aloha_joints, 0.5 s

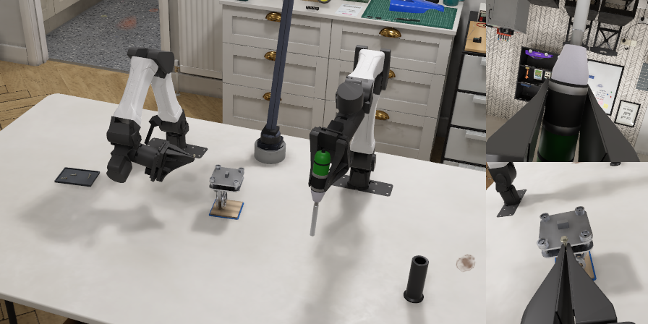R joints 0 20 113 71 16 64, 341 -126 162, -11 96 -24, 99 11 2, 2. L joints -1 2 88 22 78 -4, 544 275 298, 91 -19 -36, 20 98 -1, 36. Camera 1810 527 1150, -80 -27 -53, -33 94 2
[-0.014, 0.040, 1.534, 0.376, 1.368, -0.071, 0.48, -0.001, 0.354, 1.971, 1.233, 0.271, 1.124, 0.02]

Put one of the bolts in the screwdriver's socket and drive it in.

[0.193, 0.019, 1.536, 0.368, 1.289, -0.098, 0.34, 0.005, 0.354, 1.970, 1.239, 0.262, 1.130, 0.00]
